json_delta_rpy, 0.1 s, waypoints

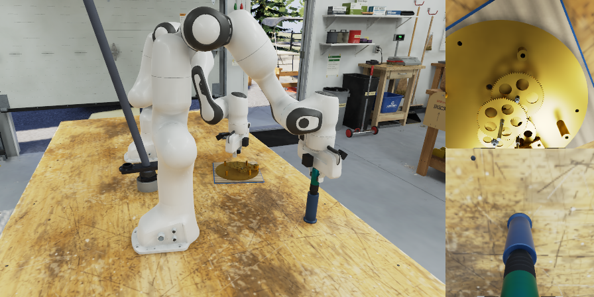R 531 -432 179, 0 0 -100, -1 -100 0, 30. L 422 41 92, 0 2 -100, 69 73 1, 34. Camera -75 -1236 654, 29 88 -37, 95 -32 0

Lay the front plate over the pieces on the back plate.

{"right": {"position": {"x": 0.0, "y": 0.3, "z": 0.2}, "rotation": {"roll": 0.1, "pitch": 0.6, "yaw": 0.7}, "grip": 0.01}, "left": {"position": {"x": 18.6, "y": 61.3, "z": -1.6}, "rotation": {"roll": 0.0, "pitch": 0.0, "yaw": 11.3}}}
